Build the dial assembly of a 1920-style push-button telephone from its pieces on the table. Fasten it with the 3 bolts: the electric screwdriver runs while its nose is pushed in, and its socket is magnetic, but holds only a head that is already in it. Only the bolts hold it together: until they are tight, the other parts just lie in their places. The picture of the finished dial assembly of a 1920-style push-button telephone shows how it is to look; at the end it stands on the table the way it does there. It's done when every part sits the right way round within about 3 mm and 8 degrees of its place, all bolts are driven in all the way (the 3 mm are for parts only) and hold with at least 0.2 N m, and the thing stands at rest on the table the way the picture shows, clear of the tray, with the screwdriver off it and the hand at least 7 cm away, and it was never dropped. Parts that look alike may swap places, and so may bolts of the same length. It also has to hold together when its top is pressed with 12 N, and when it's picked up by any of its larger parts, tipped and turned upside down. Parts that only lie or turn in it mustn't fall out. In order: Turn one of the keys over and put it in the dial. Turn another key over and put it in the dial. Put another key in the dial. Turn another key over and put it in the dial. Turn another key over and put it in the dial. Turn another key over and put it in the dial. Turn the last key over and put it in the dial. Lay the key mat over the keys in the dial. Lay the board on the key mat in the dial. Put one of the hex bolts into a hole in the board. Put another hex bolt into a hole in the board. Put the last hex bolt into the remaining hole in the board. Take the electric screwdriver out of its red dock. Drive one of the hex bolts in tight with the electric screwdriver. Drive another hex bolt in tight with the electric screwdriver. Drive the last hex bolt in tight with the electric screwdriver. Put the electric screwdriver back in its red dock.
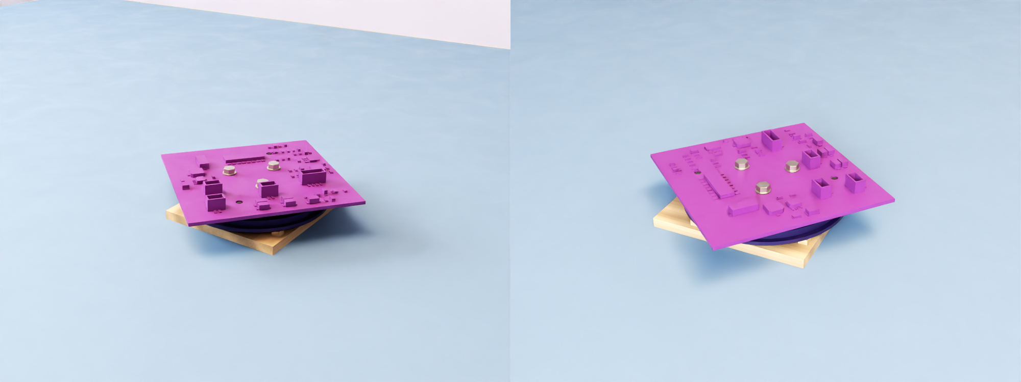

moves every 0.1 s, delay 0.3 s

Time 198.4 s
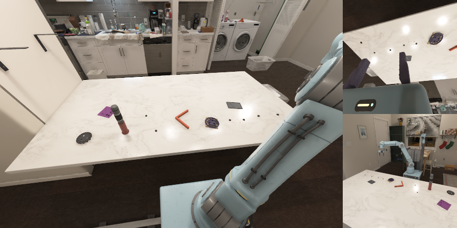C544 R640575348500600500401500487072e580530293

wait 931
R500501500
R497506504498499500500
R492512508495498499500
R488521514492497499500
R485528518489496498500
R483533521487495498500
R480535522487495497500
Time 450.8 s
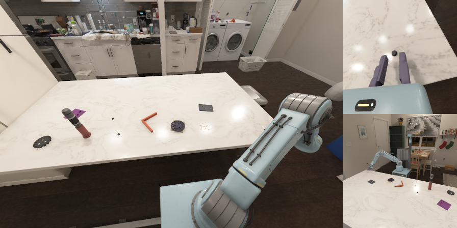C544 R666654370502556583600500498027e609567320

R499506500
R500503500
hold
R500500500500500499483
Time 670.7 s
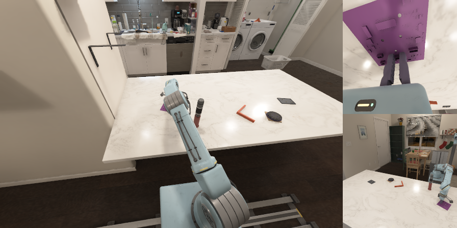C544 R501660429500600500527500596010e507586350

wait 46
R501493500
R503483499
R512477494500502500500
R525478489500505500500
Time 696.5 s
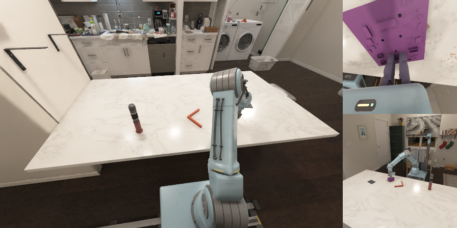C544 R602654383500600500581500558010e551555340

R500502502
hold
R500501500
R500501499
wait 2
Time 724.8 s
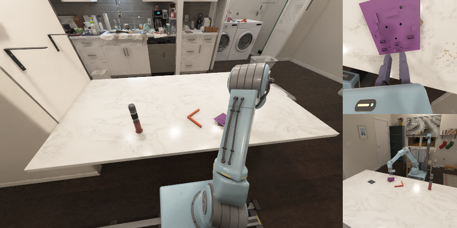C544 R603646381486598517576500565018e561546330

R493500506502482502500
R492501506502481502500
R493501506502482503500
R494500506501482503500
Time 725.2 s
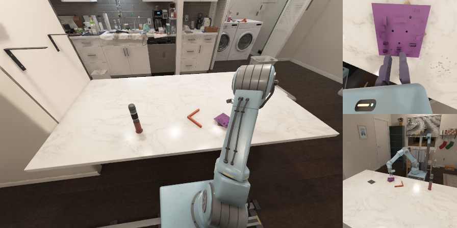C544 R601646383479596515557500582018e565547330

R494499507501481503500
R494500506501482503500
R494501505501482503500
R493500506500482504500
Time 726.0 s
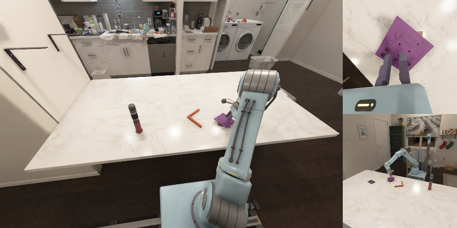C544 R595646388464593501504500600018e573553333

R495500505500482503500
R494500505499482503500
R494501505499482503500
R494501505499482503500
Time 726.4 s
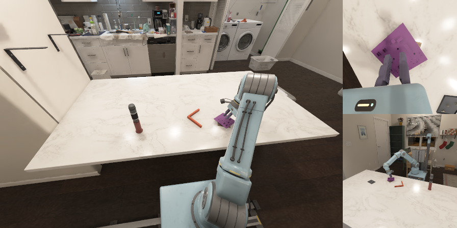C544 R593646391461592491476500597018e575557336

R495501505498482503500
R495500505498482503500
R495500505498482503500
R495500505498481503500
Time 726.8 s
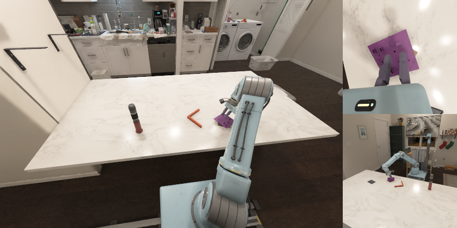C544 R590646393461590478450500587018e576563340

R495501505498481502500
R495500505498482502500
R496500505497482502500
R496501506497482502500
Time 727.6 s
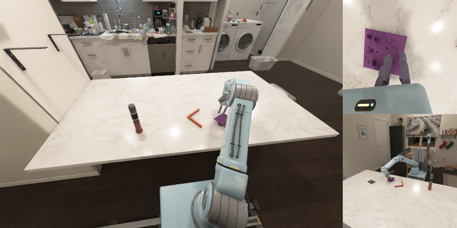C544 R586646397475584452412500547018e574575349

R495500506497481501500
R496501506497481501500
R496500506497482500500
R497500506497482500500
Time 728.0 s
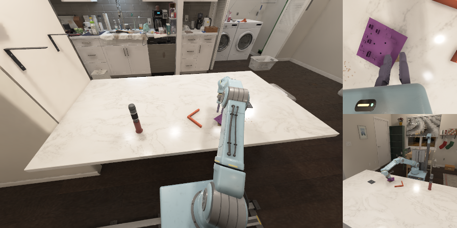C544 R584646400489582443402500520018e570581353

R497500506497482500500
R497501507497482500500
R497501507496482499500
R498500507497482499500
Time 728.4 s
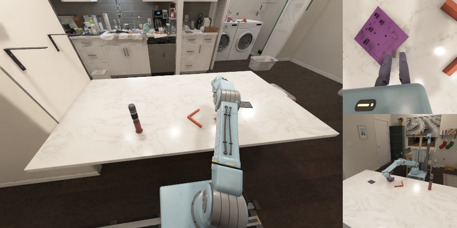C544 R583646402505579439400500492018e564586356

R498500507497481499500
R497499507497481499500
R496500508497482498500
R497500508497482498500
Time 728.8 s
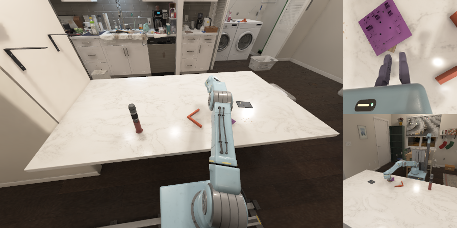C544 R582646405523576439407500464018e558588358

R497501508497481498500
R497500507498481498500
R497500508498482498500
R497500508498482498500
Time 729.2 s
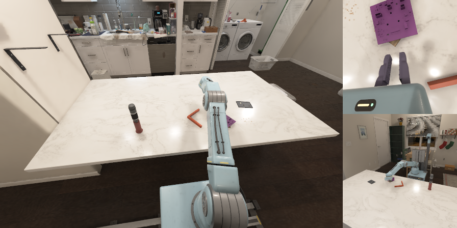C544 R580646409542572445420500440018e552588359

R497500508498482497500
R497499509498482497500
R496500510498482497500
R497500509499481497500
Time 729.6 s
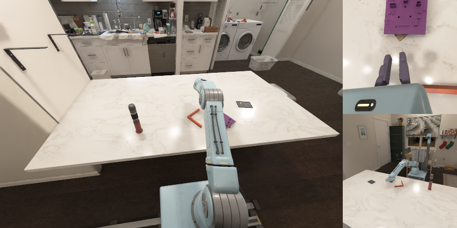C544 R579646412558569456440500420018e547584358

R496499508499482498500e497486494
R495500509499481497500
R496500510500482497500
R495500510500482497500
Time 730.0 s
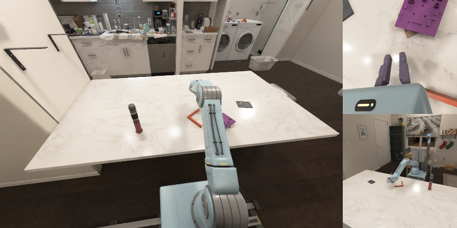C544 R577646416571565473465500406018e544580356

R496499509500482497500
R495500509500481497500
R495500509500481497500
R495500510500482497500
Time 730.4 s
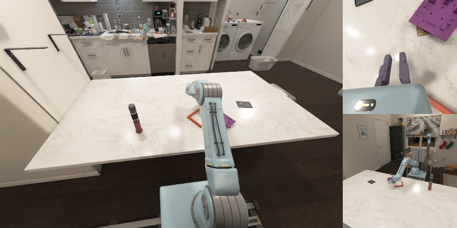C544 R575646420579561494492500400018e542574353

R495499509500483497500e501491495
R495500508501485497500
R497500506501489498500
R498499504500493499500
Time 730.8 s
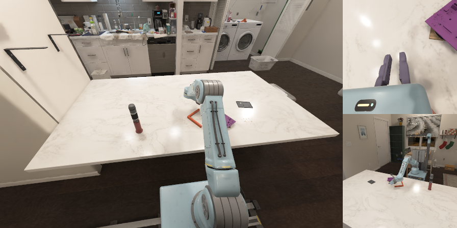C544 R573646424580557516519500402018e541570350

R499499502500495499500
R499500502500496499500
R499500502501496499500
R499500502501496500500
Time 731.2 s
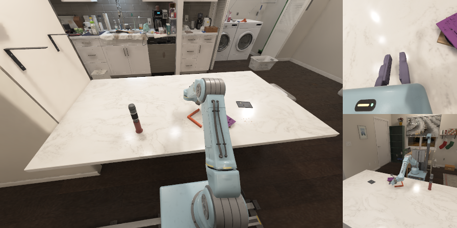C544 R572646426579555527532500405018e541567349

R499500501500497500500
hold
hold
hold
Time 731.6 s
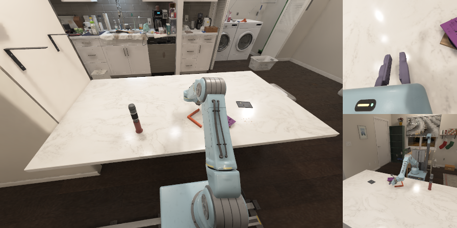C544 R571646427578555531537500407018e541567349

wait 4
B500498500
B500491500
B500480500
B500469500
B500459500
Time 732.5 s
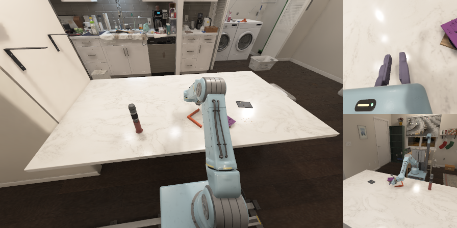C544 R572646427578554531537500407018e542566349

B500451501
B501444501
B501440500
B500438500
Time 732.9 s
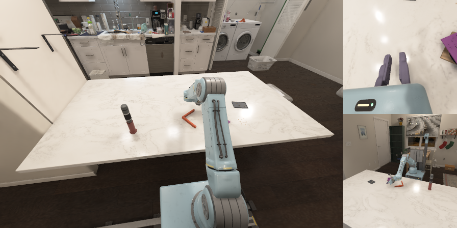C544 R572646427578554531537500407018e544566349

B500438501
B500440501
B500442500
B500447500
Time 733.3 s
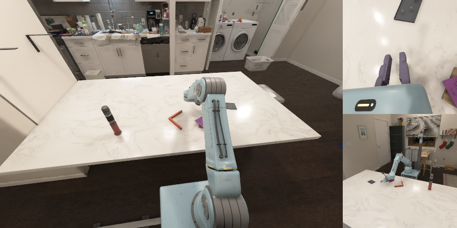C544 R571646427578555531537500407018e544567349

B500454501
B500463501
B500473500
B500484500
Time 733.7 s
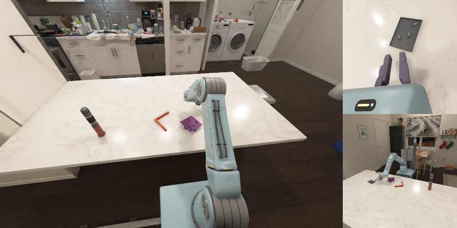C544 R571646427578555531537500407018e543567349

hold
hold
hold
hold
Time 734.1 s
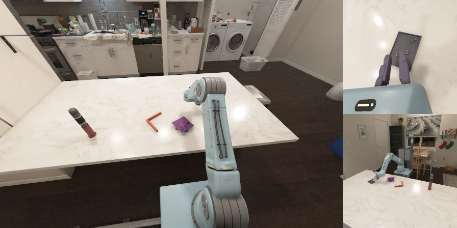C544 R571646427578555531537500407018e541567348

hold
hold
hold
hold
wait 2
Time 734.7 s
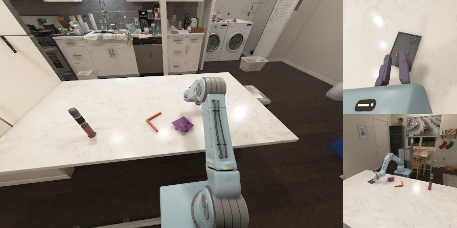C544 R571646427578555531537500407018e541567349

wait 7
R501504500
R503510500
R503513500
R503512499
R502508499
hold
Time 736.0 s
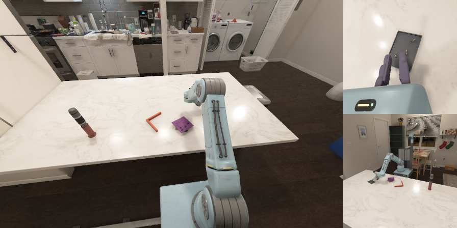C544 R572649427578555531537500407018e541568350

hold
hold
hold
hold
hold
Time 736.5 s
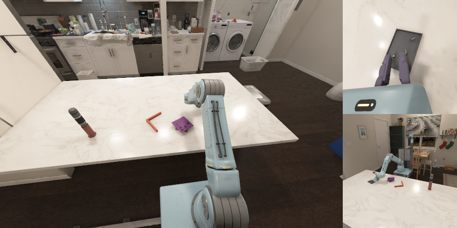C544 R573651427578555531537500407018e541569350

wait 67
R500500500500501500497
R502504504500503500500
R504509509500505500500
R505512510500505500500
R504511508500504500500
R502509505
R500509502
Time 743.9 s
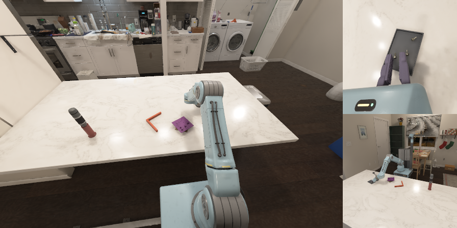C544 R574654429579555527532500405015e541575353

hold
R500502500
hold
R500500500500500500485
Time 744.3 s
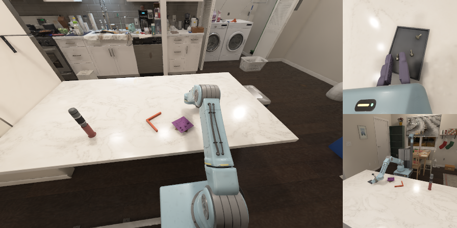C544 R575658431580555525530500405015e541579355

hold
hold
hold
hold
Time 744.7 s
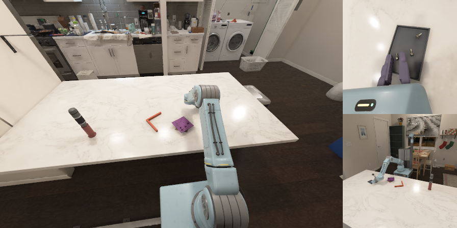C544 R575658431580555525530500405009e541579355

hold
hold
hold
hold
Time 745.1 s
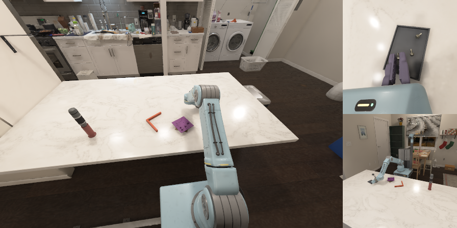C544 R575658431580555525530500405008e541579355

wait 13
R500499500
R500488500
R500476498500502500500
R498473495500508502500
R495479492499513503500
R492487491499517504500
R491495490500518505500
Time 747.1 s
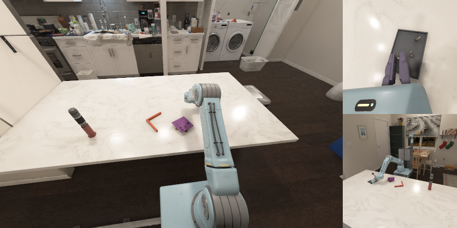C544 R575651431580555523527500404008e541575353

R492501490500518505500
R492501489500518504500
R491501490500518504500
R490500490500518505500
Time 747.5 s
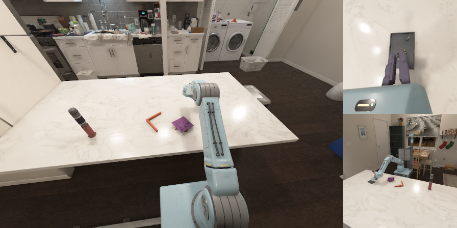C544 R571646426580561503503501400008e539577354

R490501489501518505500e502511505
R490500489501518504500
R491500489501518504500
R490500490502517504500
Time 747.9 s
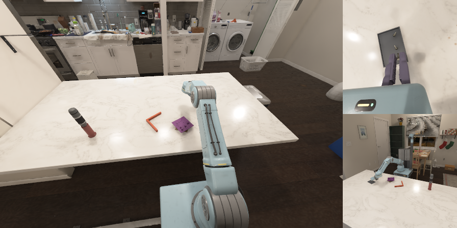C544 R567647422573566482475500403008e538582356

R491499490502517504500
R491500490502518504500
R491501490502518504500
R491500490503518503500
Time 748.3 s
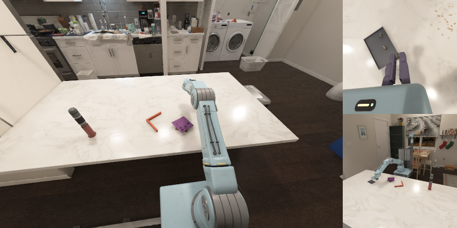C544 R563646417561571465450501413008e538585358

R491500491503518503500
R490500492503518503500
R490500492504518503500
R490499491504518503500
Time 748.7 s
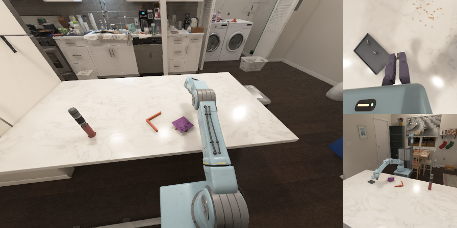C544 R559647413546576454429501430008e540586358

R491499491504518503500
R490500492504518502500
R490500492504518502500e512489495
R490500493504517501500
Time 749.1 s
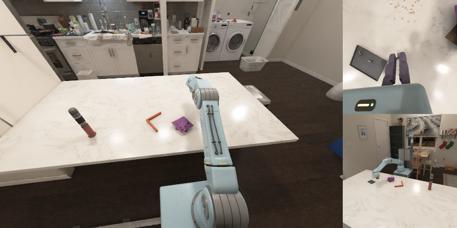C544 R554647409529580448412500452008e544583357

R491499494504517501500
R490499494505517501500
R491500493505518501500
R490499493505518501500
